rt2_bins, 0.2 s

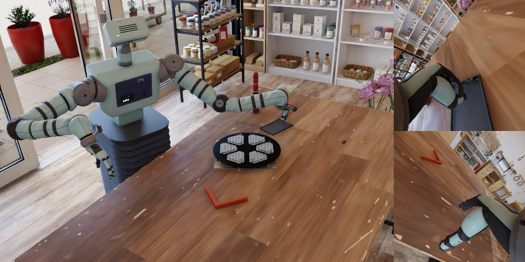R 454 -319 149, 1 0 -100, 98 17 1, 81, tips 13 -11 103, 18 87 105, 3 89 105. L 459 649 25, -5 -6 -100, 50 -86 3, 0, tips 15 -34 89, 16 -46 91, 6 -37 57. Base. Camera 1752 -718 1007, -74 47 -48, 57 82 -7

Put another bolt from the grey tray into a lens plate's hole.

0 128 128 128 128 128 128 0 128 128 128 128 128 128 128 128 128 128 128 129 122 132 115 255 128 128 128 128 128 128 128 128 128 128 128 128
